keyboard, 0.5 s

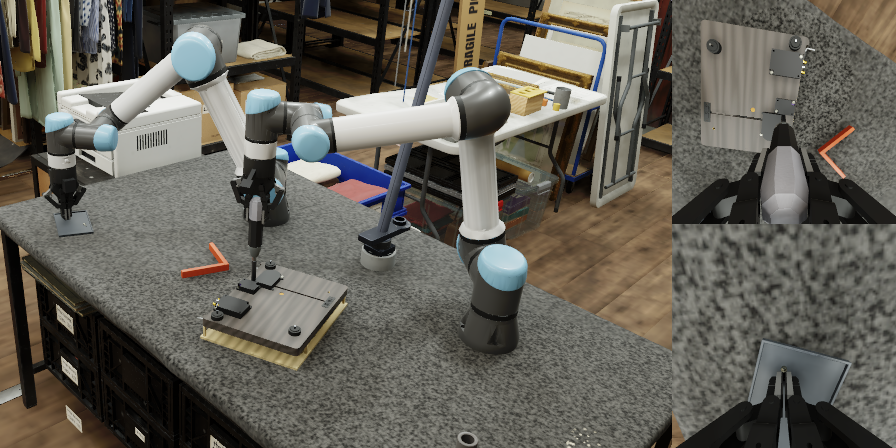R -719 1004 1963, 0 100 -2, 77 1 64, 2. L -123 773 1586, -1 100 -2, -97 -1 24, 32. Camera 1032, 4 44 90, 100 -9 0

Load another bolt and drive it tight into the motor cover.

R> x2 L> f7 x10
